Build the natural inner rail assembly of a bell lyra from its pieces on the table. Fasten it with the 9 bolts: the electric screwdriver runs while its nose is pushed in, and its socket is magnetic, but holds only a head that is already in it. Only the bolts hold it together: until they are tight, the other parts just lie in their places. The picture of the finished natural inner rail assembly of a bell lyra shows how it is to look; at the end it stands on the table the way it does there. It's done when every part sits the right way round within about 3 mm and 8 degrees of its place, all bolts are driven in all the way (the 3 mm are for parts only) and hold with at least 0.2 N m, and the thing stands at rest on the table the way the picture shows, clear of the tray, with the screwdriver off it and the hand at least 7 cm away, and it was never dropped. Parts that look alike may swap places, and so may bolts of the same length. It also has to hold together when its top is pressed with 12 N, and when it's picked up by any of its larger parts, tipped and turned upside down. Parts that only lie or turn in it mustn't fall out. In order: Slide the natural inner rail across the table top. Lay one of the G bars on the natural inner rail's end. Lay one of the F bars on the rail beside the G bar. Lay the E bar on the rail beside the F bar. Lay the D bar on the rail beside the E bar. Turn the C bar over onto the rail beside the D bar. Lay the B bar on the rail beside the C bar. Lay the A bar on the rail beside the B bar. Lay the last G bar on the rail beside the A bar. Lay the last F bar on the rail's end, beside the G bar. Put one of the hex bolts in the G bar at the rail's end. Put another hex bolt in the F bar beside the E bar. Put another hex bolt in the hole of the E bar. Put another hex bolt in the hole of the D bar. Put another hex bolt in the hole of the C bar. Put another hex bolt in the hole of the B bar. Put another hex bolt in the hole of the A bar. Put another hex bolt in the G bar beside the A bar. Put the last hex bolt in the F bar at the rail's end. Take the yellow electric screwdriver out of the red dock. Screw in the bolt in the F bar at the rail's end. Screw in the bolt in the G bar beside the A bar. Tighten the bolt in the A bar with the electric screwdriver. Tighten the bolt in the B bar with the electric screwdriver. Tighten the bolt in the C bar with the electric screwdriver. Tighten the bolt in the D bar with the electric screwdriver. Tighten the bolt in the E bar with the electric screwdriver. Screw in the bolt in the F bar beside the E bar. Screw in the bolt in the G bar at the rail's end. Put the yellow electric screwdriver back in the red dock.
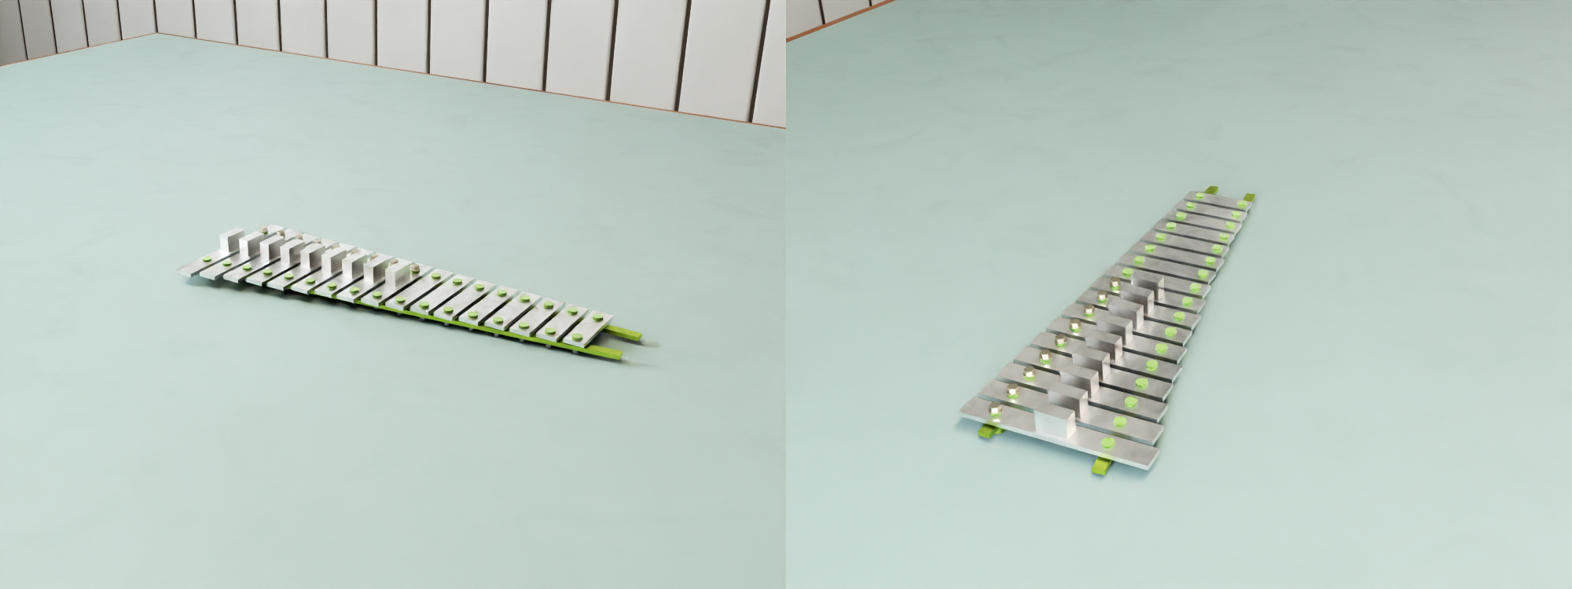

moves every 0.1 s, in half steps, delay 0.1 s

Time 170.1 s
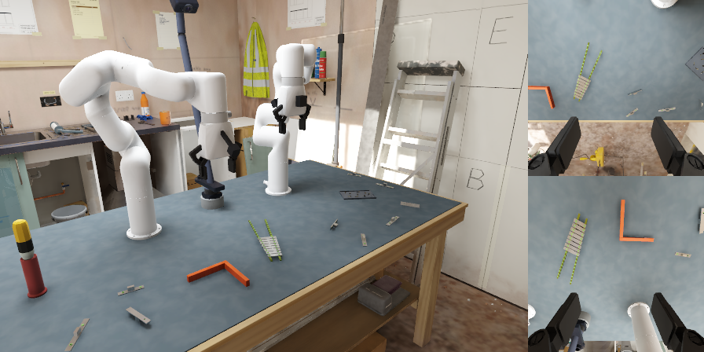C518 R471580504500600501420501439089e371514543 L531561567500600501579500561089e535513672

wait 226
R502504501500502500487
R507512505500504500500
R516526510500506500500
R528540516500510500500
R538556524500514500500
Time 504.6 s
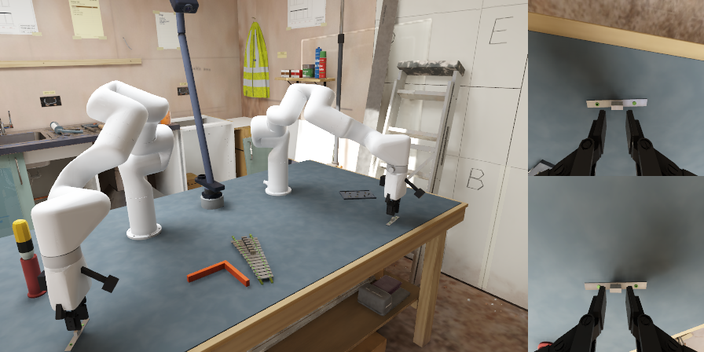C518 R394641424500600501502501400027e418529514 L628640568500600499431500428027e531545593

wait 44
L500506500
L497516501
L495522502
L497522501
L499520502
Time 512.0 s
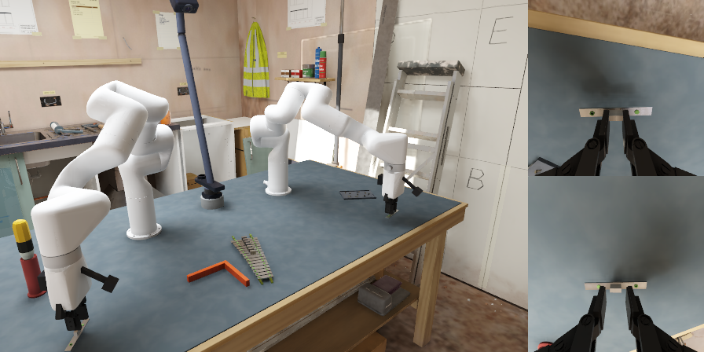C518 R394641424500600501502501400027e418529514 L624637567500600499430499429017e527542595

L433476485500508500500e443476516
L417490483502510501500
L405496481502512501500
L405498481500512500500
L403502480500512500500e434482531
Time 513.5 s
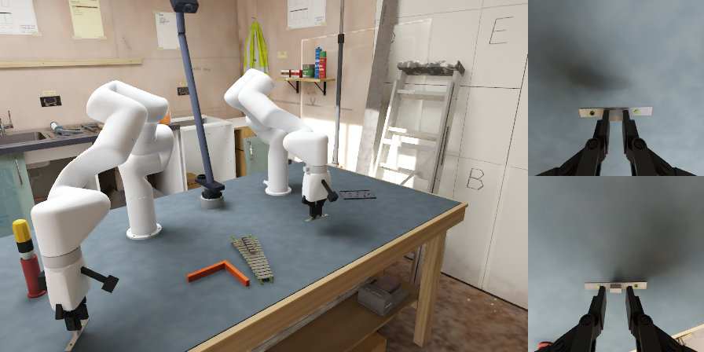C518 R394641424500600501502501400027e418529514 L545634550501600499410500455017e481531624

L404500478502512501500
L397498478499512502500e473504533
L395500479500512500500
L401500479500512500500
L397500478499514502500
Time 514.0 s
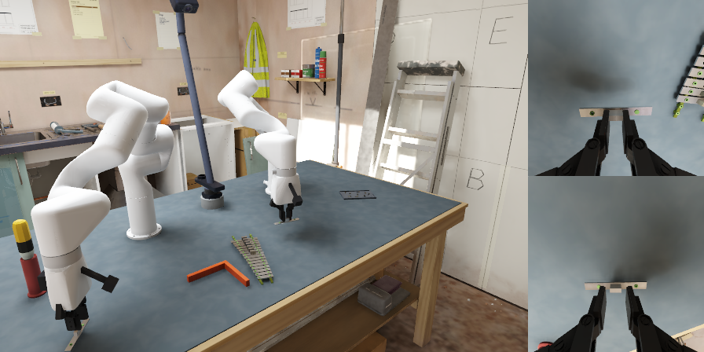C518 R394641424500600501502501400027e418529514 L518634545500600499406500466017e474532633

L400500477500514500500e479514516
L402502478500512500500
L405504481502512501500
L421508482500510500500
L433514485499508502500e484518498
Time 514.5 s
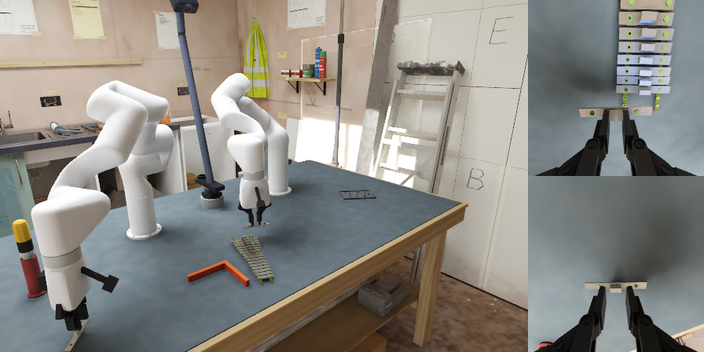C518 R394641424500600501502501400027e418529514 L492635539500600499403500477017e469536636

L453520489499506502500
L475522493
L487520495
L494516500
L498508499
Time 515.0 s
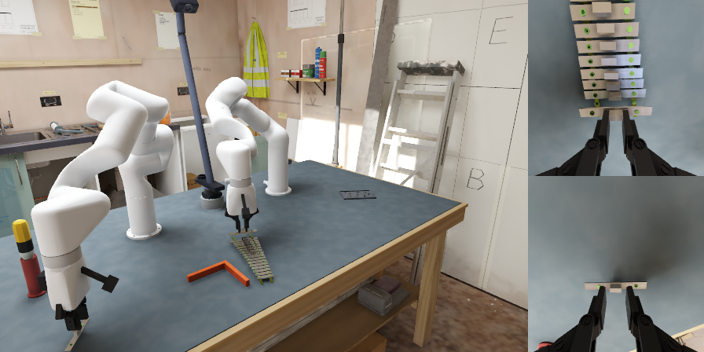C518 R394641424500600501502501400027e418529514 L484640537500600499402499480017e467539634

hold
L502500501
hold
L500500500
hold
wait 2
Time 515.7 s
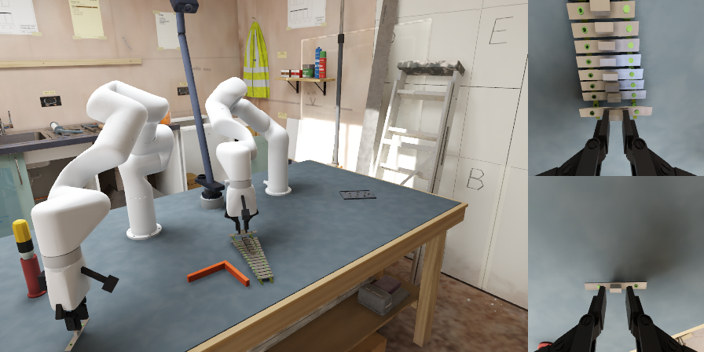C518 R394641424500600501502501400027e418529514 L484641537500600499402499480017e467539634

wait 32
L500504500
L499510502
L499516502
L499518502
L500514500
L500508500
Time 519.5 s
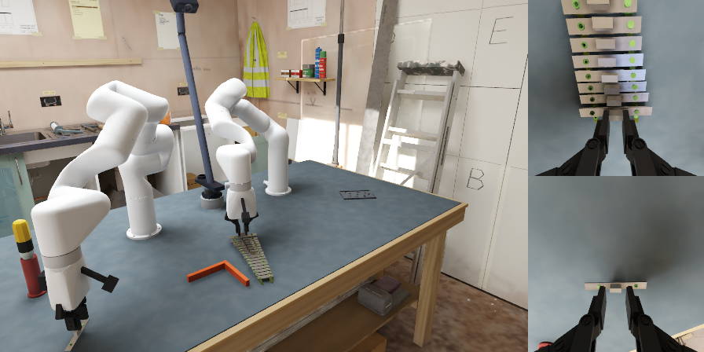C518 R394641424500600501502501400027e418529514 L484644538500600499402499480017e466540633

hold
hold
hold
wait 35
L500502500
L500504500
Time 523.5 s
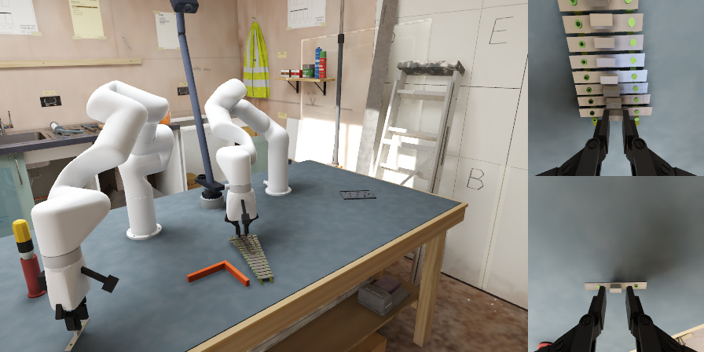C518 R394641424500600501502501400027e418529514 L484645538499600499402499480017e466541633

L500504500
L500502500500500500514
L500502500500500500507
hold
hold
L500500500
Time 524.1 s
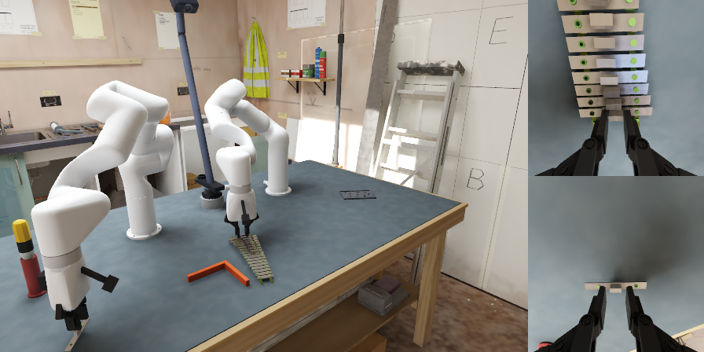C518 R394641424500600501502501400027e418529514 L484645538500600499402500480024e466541633

hold
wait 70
R500502500
R499510502 L500496500
R499518502 L500492500
R499522502 L500482500
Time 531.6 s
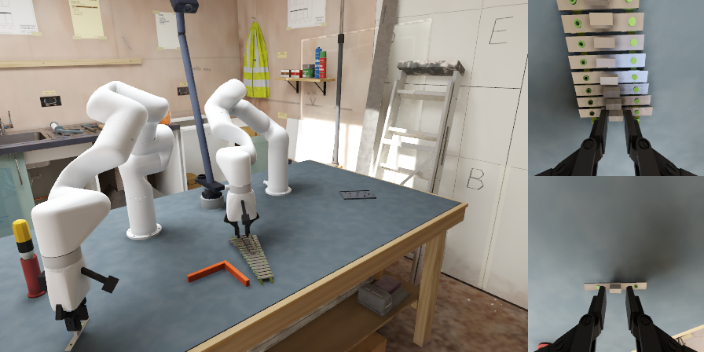C518 R394642424500600501502501400027e418530513 L484645538500600499402500480024e466540633

R499520502 L501474503
R499516502 L511466506500494500500e503488516
R500514500500500500489 L524464515500484500489
L539468527500474500500
L555476537500464500500
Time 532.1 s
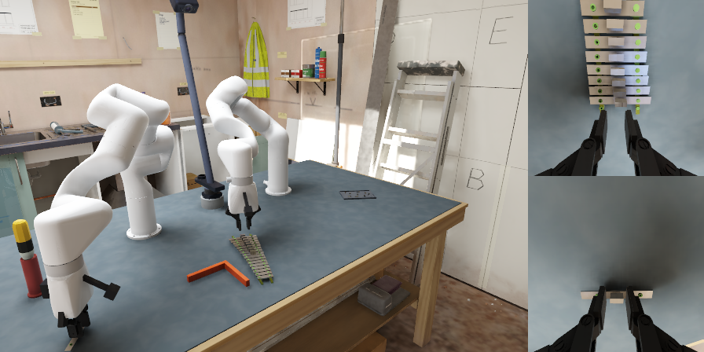C518 R393647425500600502502502400024e418532511 L488637540500600499404499472023e468536638

L568486548502454501500e503488529
L579494554503448499500
L582498557501446498500
L584498557500444500500
L584498556502444501500e493504513
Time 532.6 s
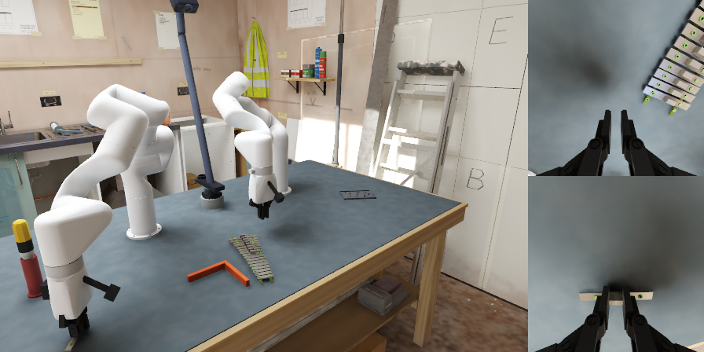C518 R393647424500600502502502400017e418532511 L508634554500600499427499432013e469533646

L588498557502444501500
L584498557500446500500
L587498561501444498500
L583498559501444498500
L584498557500444500500
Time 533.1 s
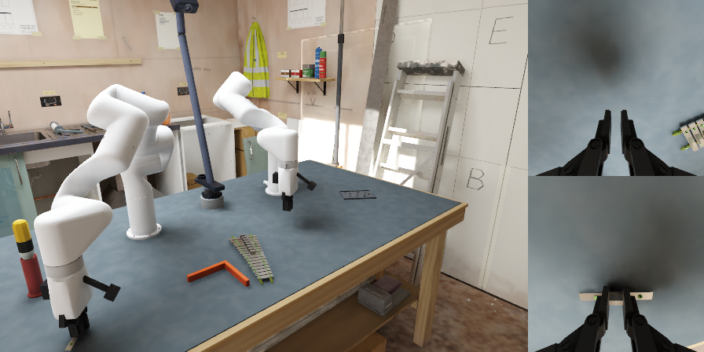C518 R393647424500600501502501400017e418532511 L531633570501600499473500404013e467535646

L582498557502446501500
L584498557502446501500
L583498559500444500500
L585498560501444498500
L584496557501444498500
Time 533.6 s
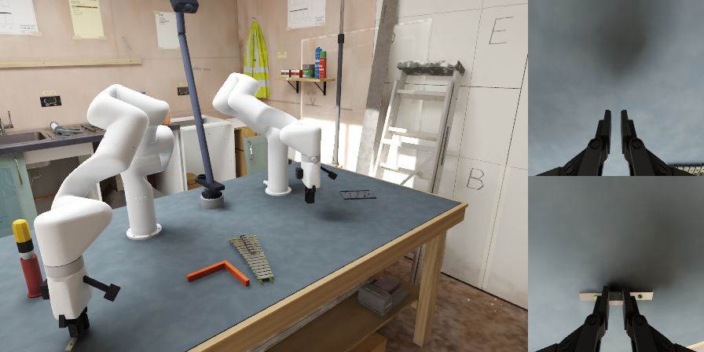C518 R393647424500600501502501400017e418532511 L554633586500600500526500403013e468536636

L585496558500444500500
L585496558500444500500
L584496556501444498500
L585498554501444498500
L583500553500446500500
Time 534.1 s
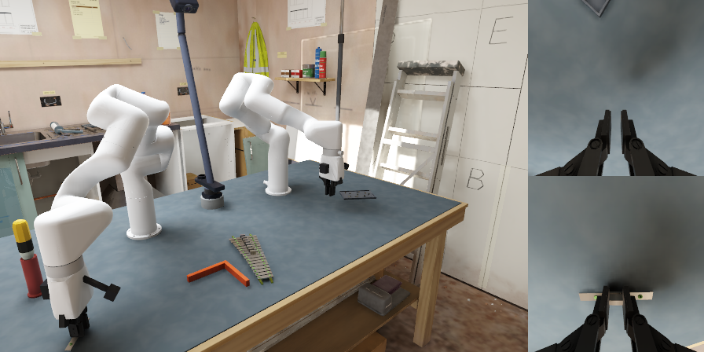C518 R393647424500600501502501400017e418532511 L578632602500600500572500431013e481535618

L584498556500446500500
L580496554501446498500
L582496555501446498500
L579496552500448500500
L569498546500454500500
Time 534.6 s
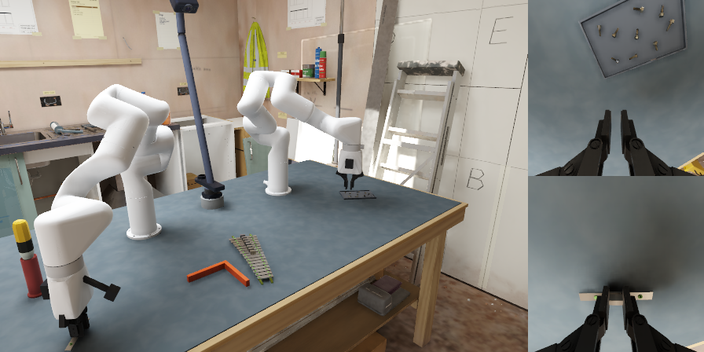C518 R393647425500600501502501400017e418532511 L601631617500600500597500477013e504533605

L557500537501464498500
L541500527501474498500
L526498518501484498500
L512498508
hold
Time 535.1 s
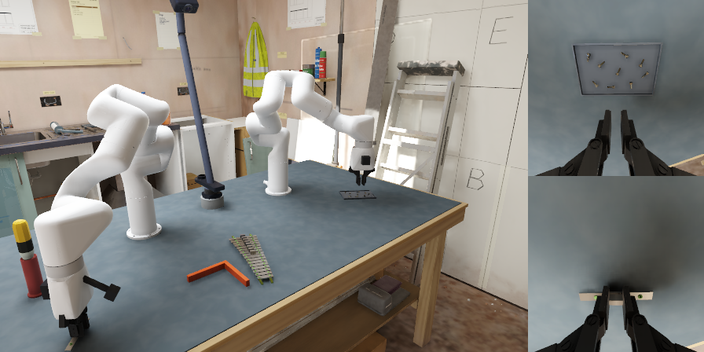C518 R393647424500600501502501400017e418532511 L613631625500600500600500503013e516533602

L501500498500500500500
hold
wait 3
R500500500500500500491
R500494500500500500491
R500486500500500500491
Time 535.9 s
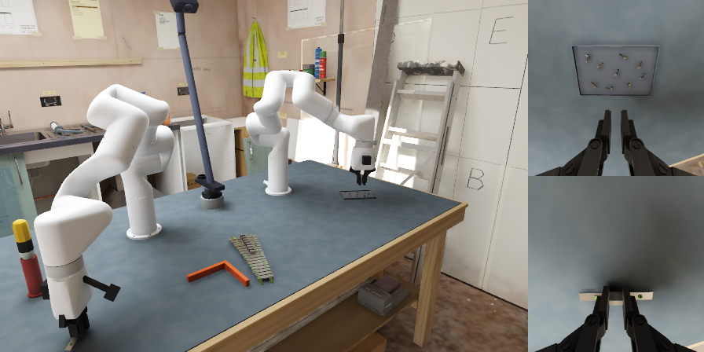C518 R393646425500600502502502400017e418531511 L613631625500600500600500503013e516534602

R500474500
R503466503
R510458512500496500500
R518458528500490500500
R532466541499482502500
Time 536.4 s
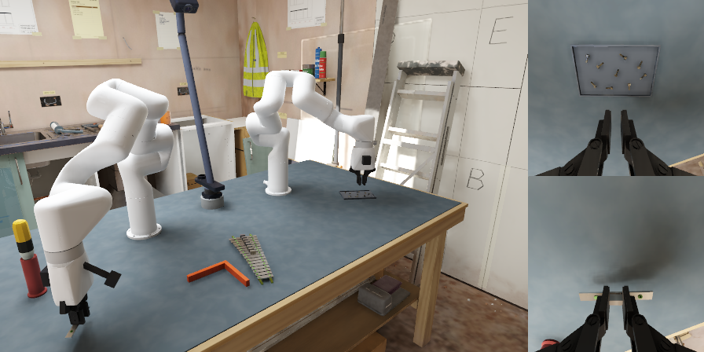C518 R396637428500600501506501400017e416526518 L613631625500600500600500503013e516534602

R544476556499474502500
R554492570502470501500
R557500578502468501500
R560502581502466501500
R563502584500464500500
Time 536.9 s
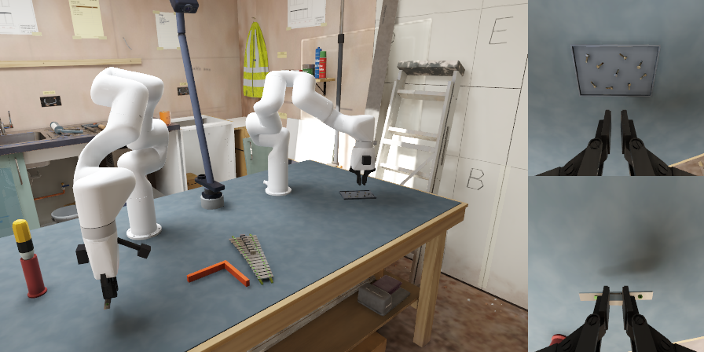C518 R410634447499600501534501406017e409515535 L613631625500600500600500503013e516533602

R562500582500464500500
R562502582502466501500
R560500581503466499500
R560498581501466498500
R562498582500464500500
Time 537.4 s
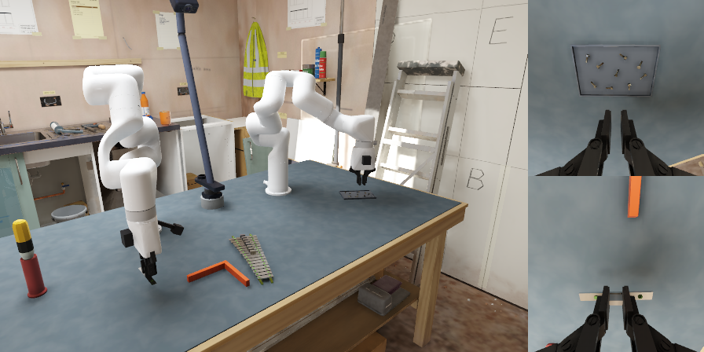C518 R427634470499600500563501423017e390511545 L613631625500600500600500503013e516533602

R564498582500464500500
R563498584502464501500
R561498579502466501500
R562500582501466498500e480502501
R561502584501466498500
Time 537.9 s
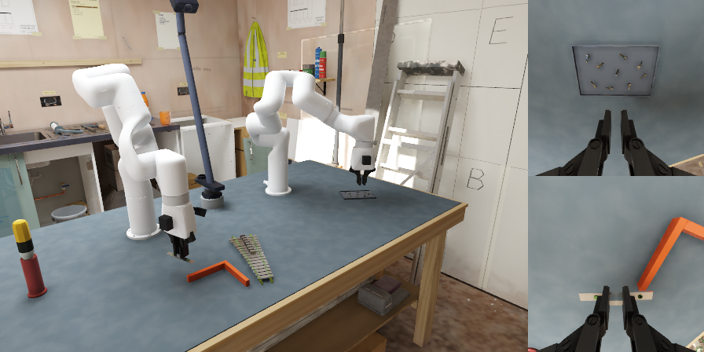C518 R445634493499600500586501449017e381511548 L613631625500600500600500503013e516534602

R561500579500466500500
R562500582502464501500
R560502583503464499500
R560500583501466498500
R562500582500466500500
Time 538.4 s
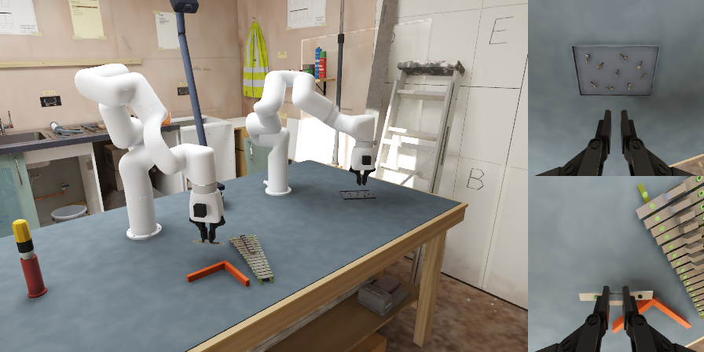C518 R461634515499600500598501480017e384511549 L613631625500600500600500503013e516534602

R564500582500464500500
R561500579500466500500
R559502578501466498500
R552508569503470499500
R542514553502478501500
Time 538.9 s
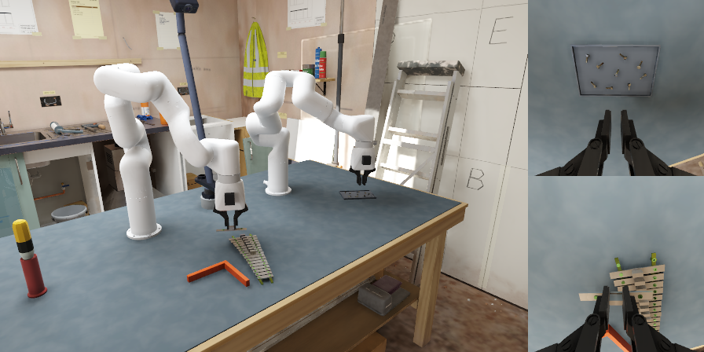C518 R478635536499600499599501512017e396510551 L613631625500600501600500503013e515534602

R530520536500484500500
R517522523501490498500
R506520508501496498500
R502514501
R500510500
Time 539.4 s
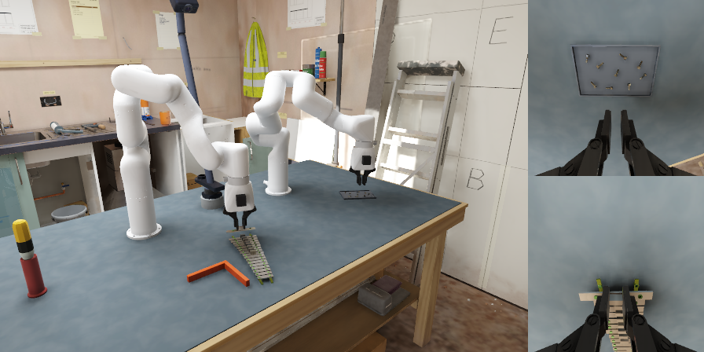C518 R482640542499600500598501520017e404511554 L613631625500600500600500503013e516534602

hold
hold
hold
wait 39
R500506500
R501512498
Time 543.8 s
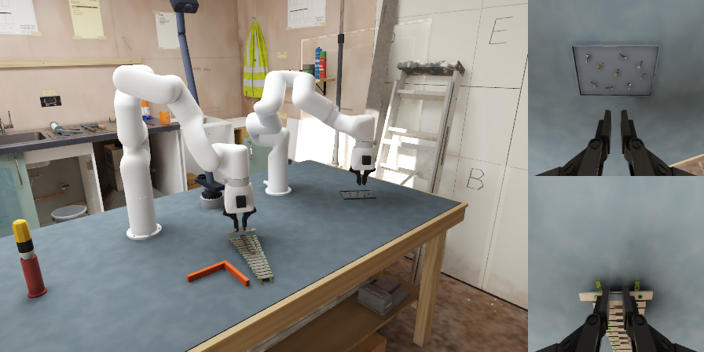C518 R482641542499600500598501520017e405511554 L613631625500600500600500503013e516534602

R501516498
R501516498
R500514500
R499510502
hold
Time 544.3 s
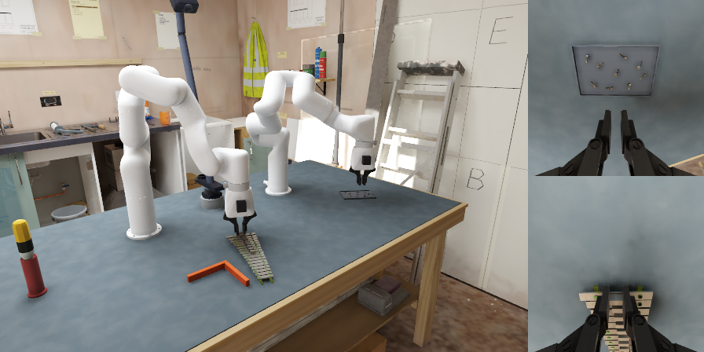C518 R482645542499600500598501520017e409512555 L613631625500600500600500503013e516534602

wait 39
R500502500
R500504500
hold
R500504500500500500514
R498504499500500500507
hold
hold
